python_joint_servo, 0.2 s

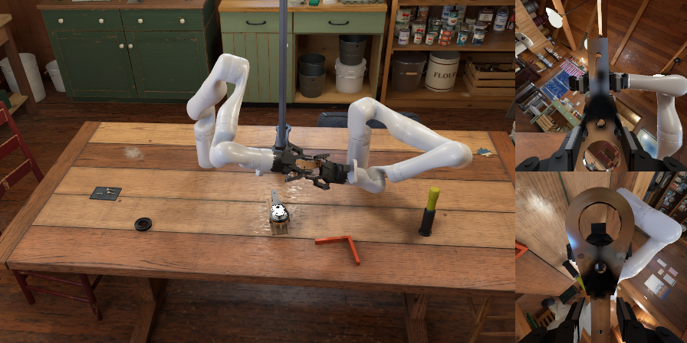R joints 38 46 33 84 -86 98 -98, 451 117 1054, -38 85 -37, -73 -3 68, 37. L joints -45 91 -33 136 -82 72 170, 399 129 996, 38 -82 42, -76 -3 64, 47. Camera 1814 136 2060, -79 -11 -60, -11 99 -4
right.servo_j([0.670, 0.798, 0.573, 1.474, -1.494, 1.709, -1.707])
right.gripper.move(0.037)
left.servo_j([-0.786, 1.580, -0.581, 2.371, -1.429, 1.257, 2.969])
left.gripper.move(0.047)

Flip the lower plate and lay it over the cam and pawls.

right.gripper.move(0.010)
left.servo_j([-0.785, 1.580, -0.582, 2.371, -1.428, 1.258, 2.969])
left.gripper.move(0.035)
